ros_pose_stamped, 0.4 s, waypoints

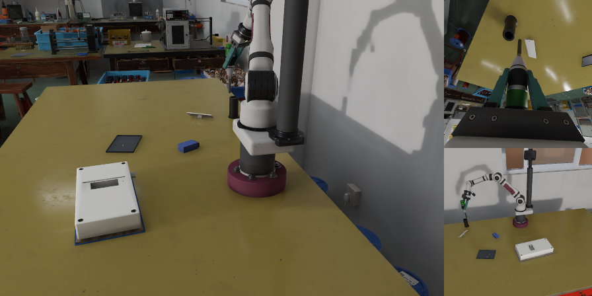R -53 -555 993, 32 -39 -87, 79 62 1, 36. Camera 314 918 1303, -20 -89 -41, -97 22 0
pose: {position: {x: -0.0533, y: -0.5555, z: 0.9932}, orientation: {x: 0.424, y: 0.868, z: -0.109, w: 0.236}}
gripper: {position: 0.0364}

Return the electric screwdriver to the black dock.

pose: {position: {x: -0.0787, y: -0.5808, z: 0.9500}, orientation: {x: 0.467, y: 0.844, z: -0.126, w: 0.231}}
gripper: {position: 0.0000}
